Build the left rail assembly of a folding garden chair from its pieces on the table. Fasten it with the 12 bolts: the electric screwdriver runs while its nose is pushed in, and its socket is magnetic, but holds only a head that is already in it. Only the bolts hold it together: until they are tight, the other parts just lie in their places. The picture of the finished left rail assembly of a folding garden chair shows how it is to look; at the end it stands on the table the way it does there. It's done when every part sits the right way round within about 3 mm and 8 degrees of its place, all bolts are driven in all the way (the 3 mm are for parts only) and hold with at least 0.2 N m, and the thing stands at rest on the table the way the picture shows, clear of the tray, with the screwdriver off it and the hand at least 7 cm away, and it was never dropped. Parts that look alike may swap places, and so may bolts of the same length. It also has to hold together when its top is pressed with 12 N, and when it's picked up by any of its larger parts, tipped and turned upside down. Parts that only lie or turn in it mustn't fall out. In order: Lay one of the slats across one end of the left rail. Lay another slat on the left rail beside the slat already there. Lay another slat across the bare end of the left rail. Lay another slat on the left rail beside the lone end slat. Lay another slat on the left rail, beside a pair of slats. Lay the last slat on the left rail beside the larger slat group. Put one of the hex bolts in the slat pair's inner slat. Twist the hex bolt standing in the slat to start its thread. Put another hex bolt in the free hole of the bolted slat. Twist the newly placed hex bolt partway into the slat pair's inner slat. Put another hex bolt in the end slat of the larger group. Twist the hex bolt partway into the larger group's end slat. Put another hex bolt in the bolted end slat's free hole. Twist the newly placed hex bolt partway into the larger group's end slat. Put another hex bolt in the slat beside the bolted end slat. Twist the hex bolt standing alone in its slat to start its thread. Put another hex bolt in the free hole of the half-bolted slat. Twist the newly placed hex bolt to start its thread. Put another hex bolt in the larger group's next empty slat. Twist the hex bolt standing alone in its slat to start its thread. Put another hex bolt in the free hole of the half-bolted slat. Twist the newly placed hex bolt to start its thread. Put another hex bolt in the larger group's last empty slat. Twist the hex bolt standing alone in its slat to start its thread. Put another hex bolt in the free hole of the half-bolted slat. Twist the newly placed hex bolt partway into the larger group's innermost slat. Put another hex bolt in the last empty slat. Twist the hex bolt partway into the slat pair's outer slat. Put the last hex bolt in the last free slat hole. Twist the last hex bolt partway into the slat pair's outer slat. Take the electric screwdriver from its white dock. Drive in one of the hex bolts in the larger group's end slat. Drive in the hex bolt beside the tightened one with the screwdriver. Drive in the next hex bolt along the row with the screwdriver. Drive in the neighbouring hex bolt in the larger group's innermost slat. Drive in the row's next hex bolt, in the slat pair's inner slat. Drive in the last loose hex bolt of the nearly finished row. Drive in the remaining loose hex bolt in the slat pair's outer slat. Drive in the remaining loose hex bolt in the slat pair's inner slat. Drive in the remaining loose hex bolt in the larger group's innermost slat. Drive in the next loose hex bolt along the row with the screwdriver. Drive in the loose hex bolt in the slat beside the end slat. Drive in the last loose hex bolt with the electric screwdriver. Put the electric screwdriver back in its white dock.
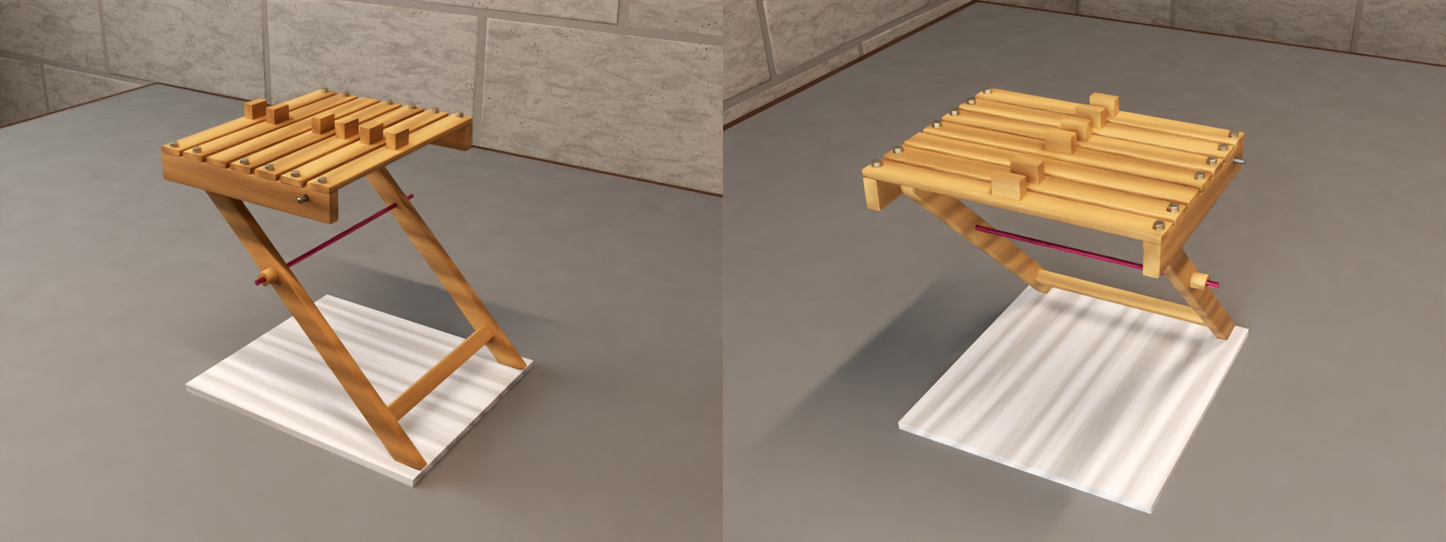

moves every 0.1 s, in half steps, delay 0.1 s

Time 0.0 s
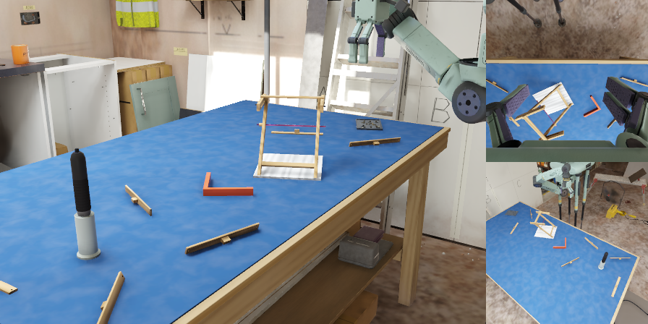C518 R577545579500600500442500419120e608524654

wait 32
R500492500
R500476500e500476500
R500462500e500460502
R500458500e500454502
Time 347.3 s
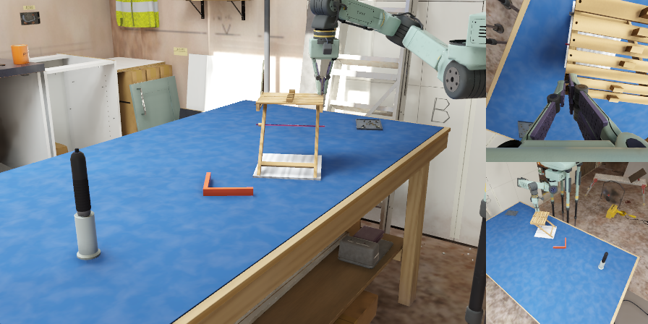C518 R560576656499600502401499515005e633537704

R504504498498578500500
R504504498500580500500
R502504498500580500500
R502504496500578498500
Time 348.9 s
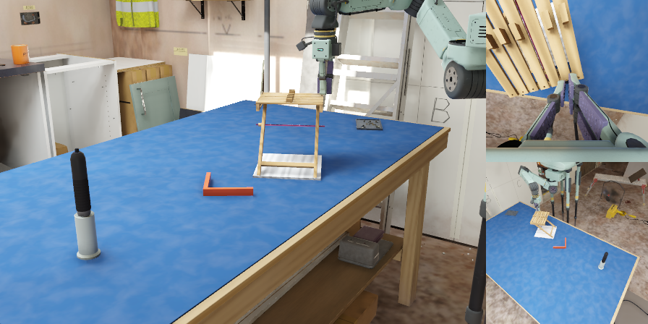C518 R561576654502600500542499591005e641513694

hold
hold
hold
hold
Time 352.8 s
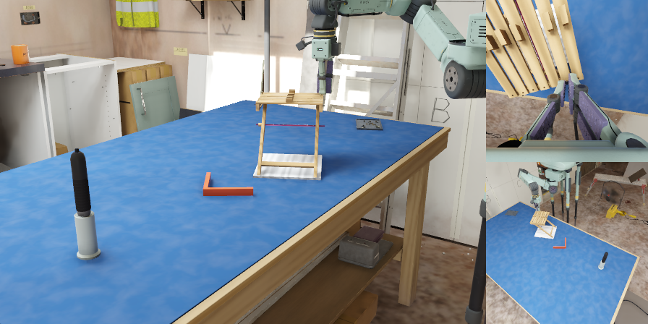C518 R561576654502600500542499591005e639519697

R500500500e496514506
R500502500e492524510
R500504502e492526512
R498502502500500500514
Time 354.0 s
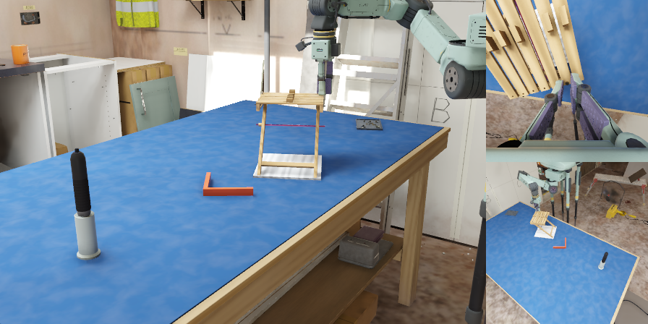C518 R560576654502600500542499591012e637523699

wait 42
Re498508504
R500496500
R500490500e494516506
R500482502e494518508
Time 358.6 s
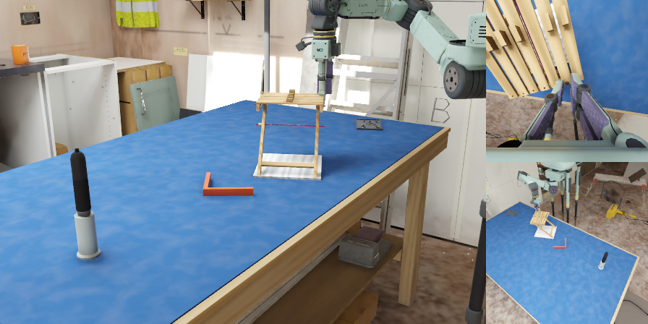C518 R561576654502600500542499591012e637525699

R504480510500498500503e498518508
R514480526500492500500
R524482542500486500500
R534488562500480500496
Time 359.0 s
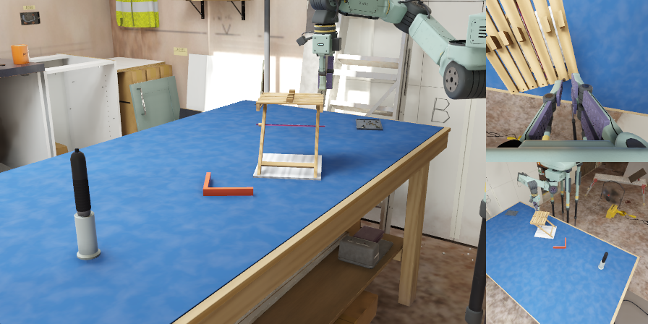C518 R562571658502600500538499592015e640528702

R544496578500476500500
R548510586500476500500
R546524588500474500500e574530516
R546536586500474500500e576520510
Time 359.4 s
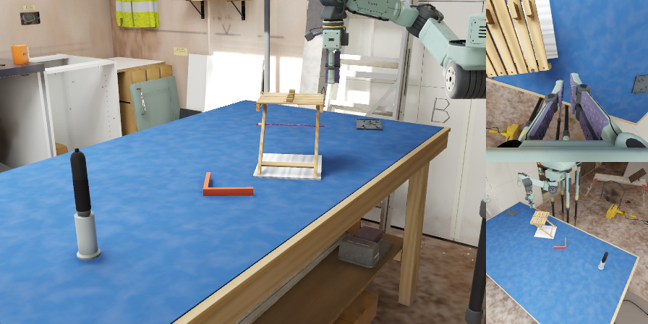C518 R572572674501600500522500598011e654534706

R544544584500474500500e572522506
R542548582502476500500e570512498
R540552580502476500500
R542548576502476500500e556528500
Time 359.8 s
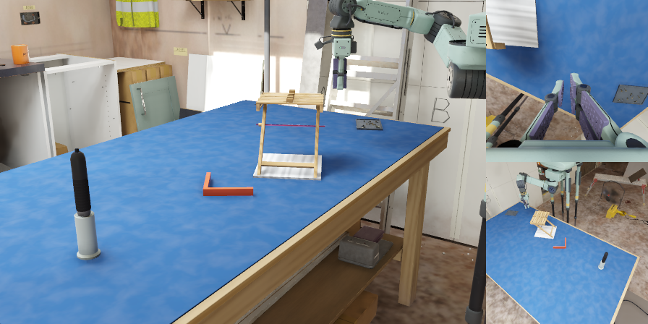C518 R581581691501600500504500600011e669539706

R546548574500476500500
R544548574500476500500
R544552578500476500500
R542550580502476500500
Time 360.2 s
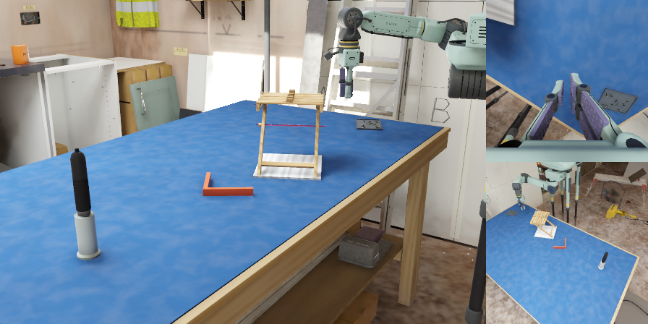C518 R590592707501600499486501599011e680547706

R544550580502476500500
R544550578502476500500
R542550576500476500500
R542550576500476500500
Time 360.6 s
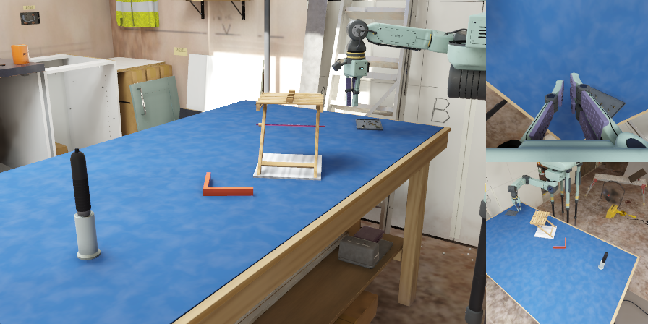C518 R598601722500600500471500596011e686553705

R542550576502476500500
R542552576502476500500
R538552574502476500500
R536548566502478500500
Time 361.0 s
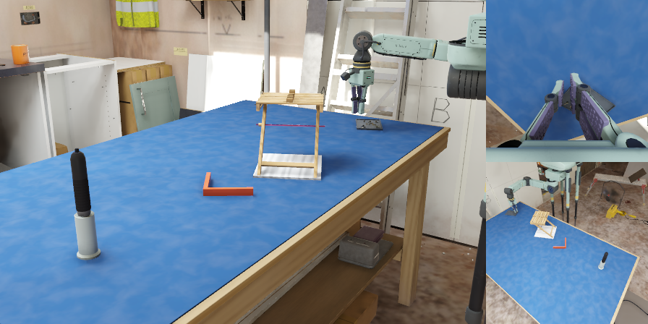C518 R607612738500600499454501589011e690560704

R532542556502482500500
R522528540502488502500
R516518528500492500500
R508508512500496500500
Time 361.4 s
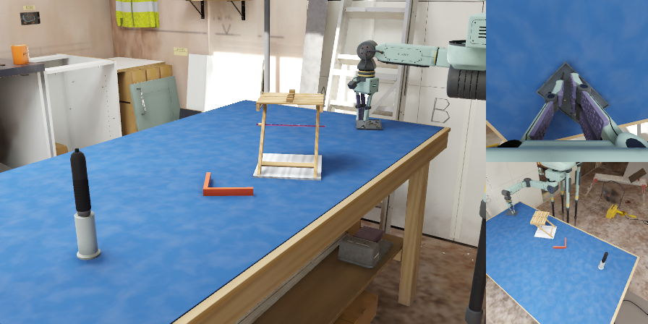C518 R615621751500600500442500582011e692565704

R502502504
hold
hold
hold
hold
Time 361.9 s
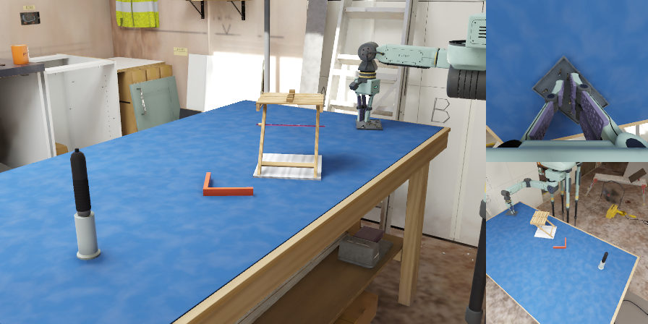C518 R615622752500600500441500581011e692565704

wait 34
R500502502500498500500
R502508504500494500500
R502514504502492500500
R502514506502490500500
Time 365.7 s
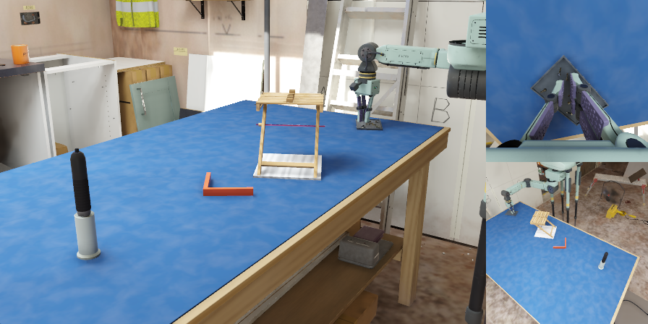C518 R616624752500600500439500579011e692565704

R502514504
R500516502
R500514500
R500510500
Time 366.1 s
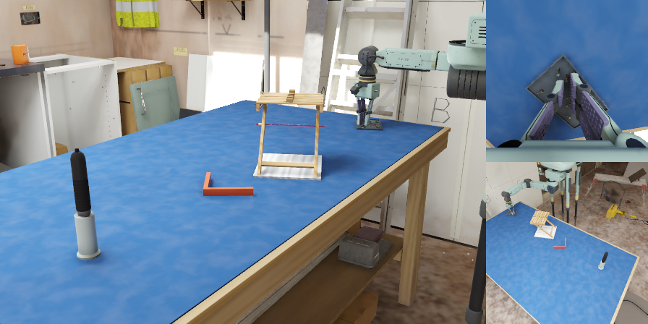C518 R616627753500600500436500577011e692567704

hold
R500504500
hold
R500504500500498500489
hold
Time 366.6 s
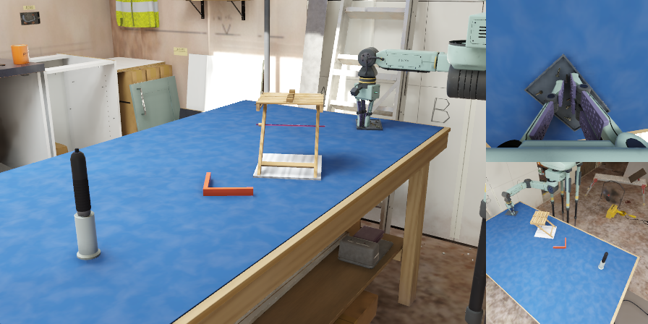C518 R616627753500600501436499577011e692567704

hold
hold
hold
hold
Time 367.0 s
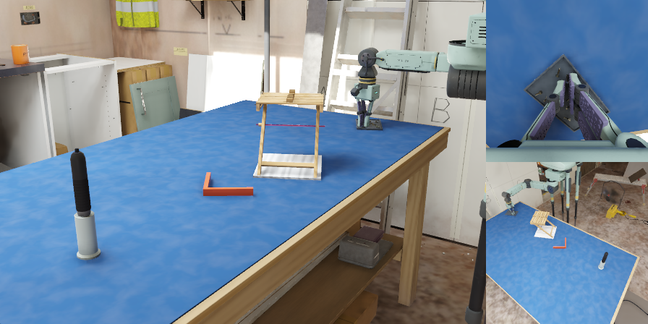C518 R616628753500600501436499577007e692567704

hold
R500502500
hold
hold
hold
hold
R500504500
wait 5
Re496448502
hold
hold
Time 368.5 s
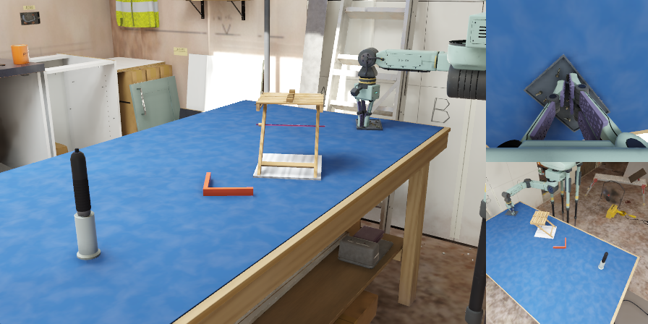C518 R616628753500600501436500577006e691560704

hold
hold
R498502500
R498500498
R498494498
